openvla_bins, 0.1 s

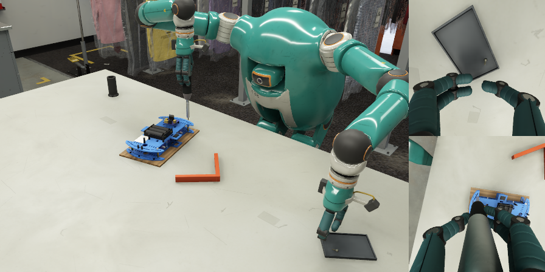R -61 -194 1280, 1 88 48, -26 46 -85, 21, tips 0 -19 145, 12 20 146, -12 18 146. L 286 224 874, -5 87 49, -58 38 -72, 14, tips 0 16 129, 12 -15 131, -12 -15 131. Base. Camera 651, 0 -88 -48

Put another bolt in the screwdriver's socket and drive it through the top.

128 129 128 128 128 128 12 128 128 128 128 128 128 128 128 128 130 132 124 128 121 120 28 128 128 128 128 128 128 128 128 128 128 128 128
